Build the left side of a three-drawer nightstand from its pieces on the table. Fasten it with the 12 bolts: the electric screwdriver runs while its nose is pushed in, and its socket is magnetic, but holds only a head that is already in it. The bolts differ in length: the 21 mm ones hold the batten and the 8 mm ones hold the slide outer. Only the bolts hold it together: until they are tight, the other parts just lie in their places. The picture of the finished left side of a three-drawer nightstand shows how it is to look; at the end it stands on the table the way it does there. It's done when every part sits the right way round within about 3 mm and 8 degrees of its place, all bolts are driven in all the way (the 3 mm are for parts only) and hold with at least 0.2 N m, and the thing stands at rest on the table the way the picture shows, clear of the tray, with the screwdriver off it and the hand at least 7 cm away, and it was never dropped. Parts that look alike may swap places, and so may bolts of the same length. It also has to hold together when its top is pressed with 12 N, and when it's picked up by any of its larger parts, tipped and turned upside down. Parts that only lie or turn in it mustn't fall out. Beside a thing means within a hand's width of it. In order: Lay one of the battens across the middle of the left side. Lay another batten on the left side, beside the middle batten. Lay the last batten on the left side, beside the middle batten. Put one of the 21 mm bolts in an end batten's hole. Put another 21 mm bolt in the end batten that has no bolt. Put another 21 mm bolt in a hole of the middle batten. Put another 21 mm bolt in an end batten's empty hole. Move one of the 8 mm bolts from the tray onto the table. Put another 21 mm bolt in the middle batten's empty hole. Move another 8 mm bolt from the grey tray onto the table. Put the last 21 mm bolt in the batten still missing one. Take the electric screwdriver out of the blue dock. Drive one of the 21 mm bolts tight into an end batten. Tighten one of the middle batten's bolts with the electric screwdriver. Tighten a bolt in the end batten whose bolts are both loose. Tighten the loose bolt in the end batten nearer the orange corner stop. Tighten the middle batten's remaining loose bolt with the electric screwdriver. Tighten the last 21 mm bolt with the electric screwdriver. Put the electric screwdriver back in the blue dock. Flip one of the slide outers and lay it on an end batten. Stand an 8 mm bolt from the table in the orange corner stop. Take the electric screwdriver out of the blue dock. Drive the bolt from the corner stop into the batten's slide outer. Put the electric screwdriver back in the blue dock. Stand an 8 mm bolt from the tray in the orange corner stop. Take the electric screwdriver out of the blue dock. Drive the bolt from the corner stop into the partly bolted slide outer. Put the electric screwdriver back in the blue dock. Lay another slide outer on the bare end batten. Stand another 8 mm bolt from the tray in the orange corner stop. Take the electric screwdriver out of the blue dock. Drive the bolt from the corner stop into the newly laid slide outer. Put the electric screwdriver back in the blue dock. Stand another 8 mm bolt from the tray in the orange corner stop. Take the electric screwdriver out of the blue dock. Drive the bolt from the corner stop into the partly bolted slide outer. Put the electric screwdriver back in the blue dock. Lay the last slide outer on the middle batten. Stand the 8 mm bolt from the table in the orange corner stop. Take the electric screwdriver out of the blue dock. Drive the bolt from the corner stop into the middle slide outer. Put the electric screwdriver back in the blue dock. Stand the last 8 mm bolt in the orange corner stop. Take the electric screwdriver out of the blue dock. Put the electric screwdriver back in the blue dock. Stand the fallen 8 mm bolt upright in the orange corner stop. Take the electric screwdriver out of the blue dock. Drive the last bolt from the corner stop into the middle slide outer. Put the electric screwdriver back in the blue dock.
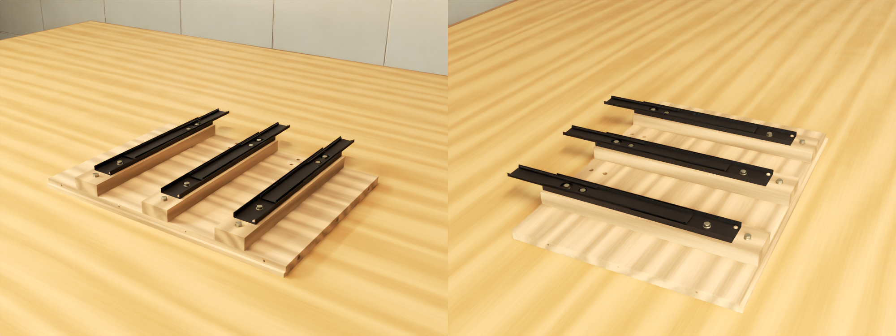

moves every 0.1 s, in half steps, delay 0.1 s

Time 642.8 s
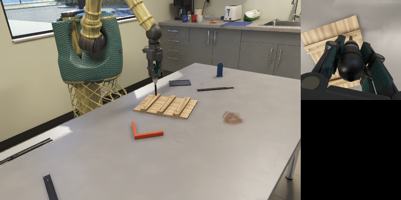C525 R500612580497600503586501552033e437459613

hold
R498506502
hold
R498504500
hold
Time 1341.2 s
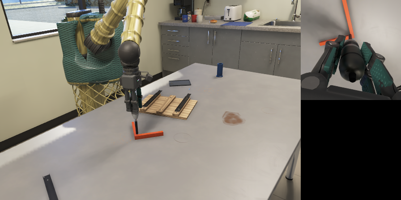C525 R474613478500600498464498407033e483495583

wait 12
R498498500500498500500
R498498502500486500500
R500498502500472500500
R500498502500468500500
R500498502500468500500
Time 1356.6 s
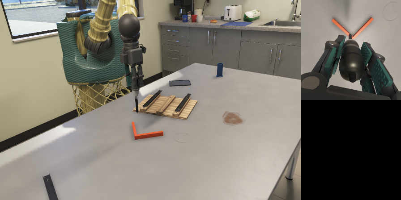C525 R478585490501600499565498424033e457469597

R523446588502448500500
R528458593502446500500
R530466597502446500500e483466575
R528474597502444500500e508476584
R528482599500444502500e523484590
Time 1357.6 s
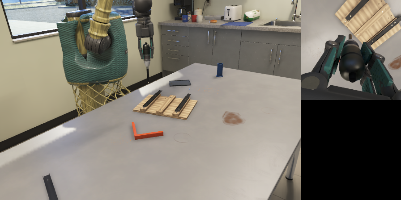C525 R492573542501600500598499518033e455455642

R524530596502446500500
R521540592502446500500
R521546588502446500500
R522552582502448500500
R519562572502452500500
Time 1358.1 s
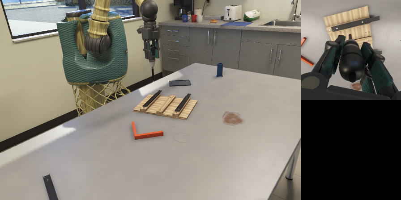C525 R498584568500600501576499565033e447452647

R517566560502458500500
R515564550500464500500
R512558539500472500500
R506550527502478500500e516508469
R502540516502484500500
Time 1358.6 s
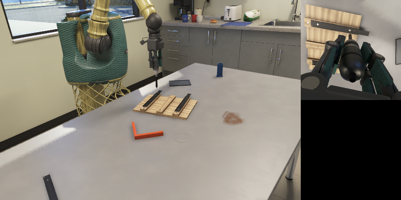C525 R502601582499600501549499587033e450454639

R501528508500490500500
R499514504
R498504502500498500500
hold
hold
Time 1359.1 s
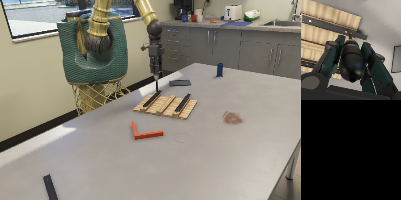C525 R503607583499600502542499591033e452455636

hold
hold
hold
hold
hold
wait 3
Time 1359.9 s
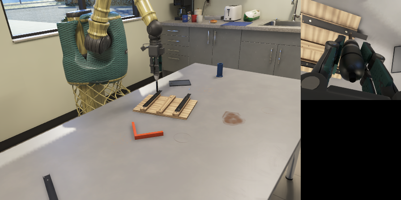C525 R503607583499600502543499590033e452455636

hold
hold
hold
hold
hold
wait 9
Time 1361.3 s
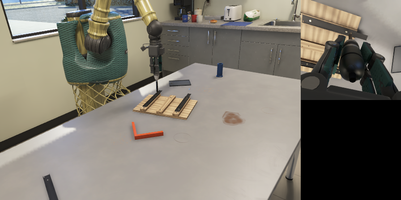C525 R503607583499600502543499590033e452455636

hold
R500498502500500498500
R499500504
R497504505
R495506507
R495506507500500498500
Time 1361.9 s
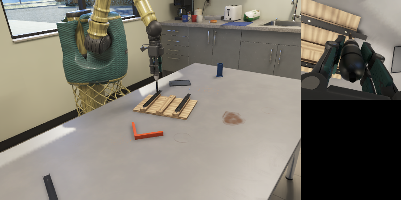C525 R502608584500600502543498590033e452455636

R495502505
hold
R500498500
hold
hold
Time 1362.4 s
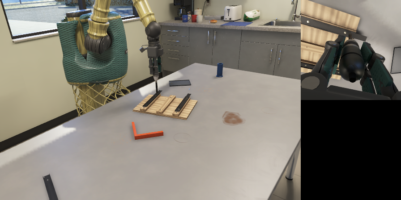C525 R502609584501600502543498590033e451455635

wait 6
R498500500
R498502500
R500502500
hold
R500500500
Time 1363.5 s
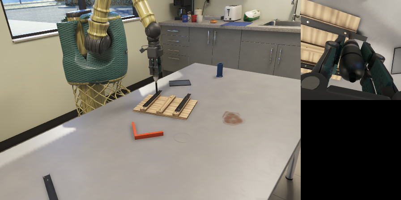C525 R501610584501600502543498590033e452455634

R498502500
R498502500
R500500500
R500500500
R500502502
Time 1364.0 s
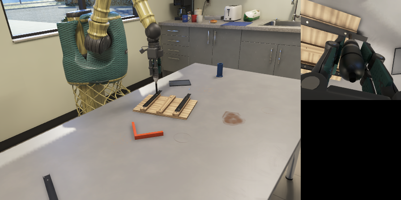C525 R501611584501600502543498590033e452455634

R500502502
R500500500
R500500500
R500502500
R500498500500500500500
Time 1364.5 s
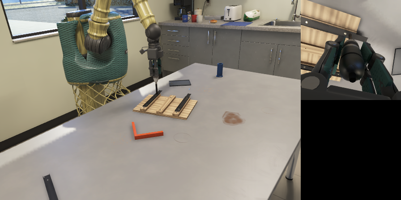C525 R501611584501600502543498590033e453456633

hold
hold
hold
hold
hold
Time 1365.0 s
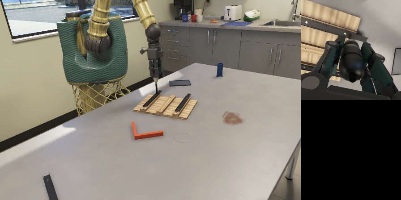C525 R501611584501600502543498590033e452456633

hold
hold
hold
hold
hold
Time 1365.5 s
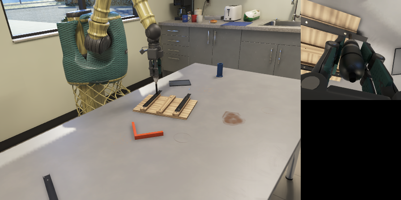C525 R501611584501600502543498590033e452456633

hold
hold
hold
hold
R502500502
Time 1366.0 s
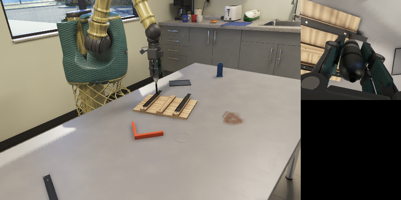C525 R501611584501600502543498590033e452456633

hold
R502502502
R500504502
hold
R498504502
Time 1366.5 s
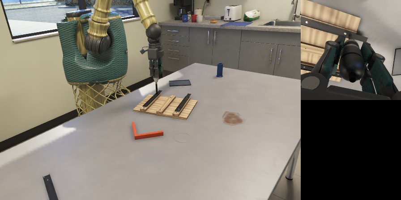C525 R501612584500600502543498590033e453456633

hold
R498504502
R500506502
hold
R500504500
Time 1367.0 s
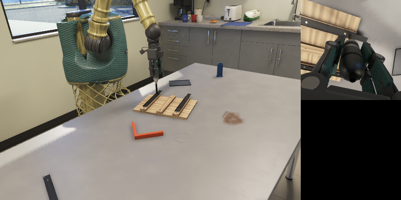C525 R501612584501600501543498590033e453456633

hold
R500506498
hold
hold
hold
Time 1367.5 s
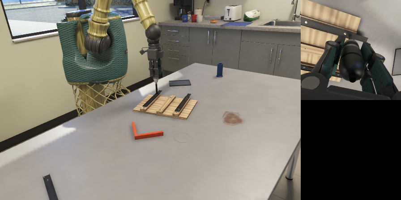C525 R501612584501600502543498590033e453456632

R502504502
R500506502
hold
hold
R498504502
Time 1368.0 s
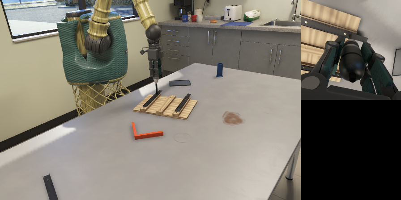C525 R501612584501600502543498590033e453456632

hold
hold
R500504500
hold
hold
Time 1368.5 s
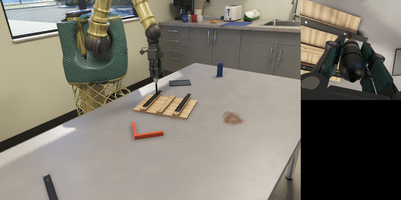C525 R501612584501600502543498590033e453456632

R500506502
hold
R500506502
hold
R500506500
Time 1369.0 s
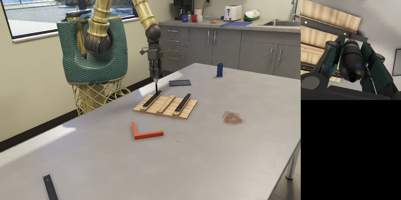C525 R501613584501600501543498590033e454456633

R502504500
hold
hold
R498506500
hold
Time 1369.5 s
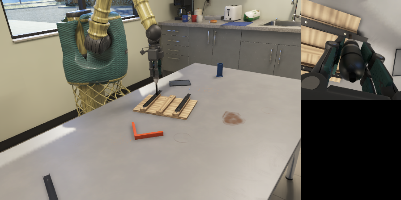C525 R501613584500600502542498591033e454456632

hold
hold
hold
hold
R500506502
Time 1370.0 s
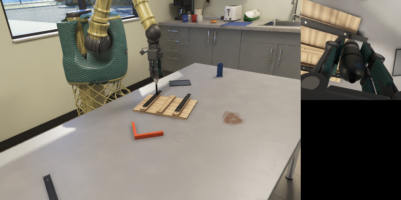C525 R501613584501600502543498590033e454456632

hold
hold
hold
hold
hold
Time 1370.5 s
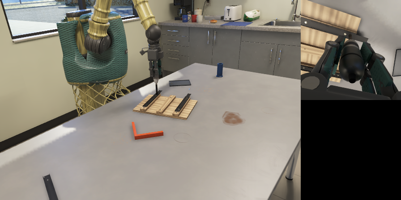C525 R501613584501600502543498590033e454456632

hold
hold
hold
hold
hold
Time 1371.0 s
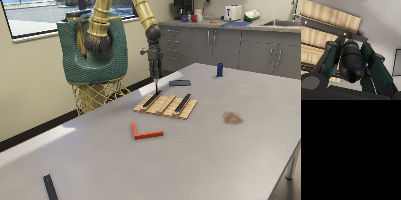C525 R501613584501600502543498590033e454456632

hold
hold
hold
hold
hold
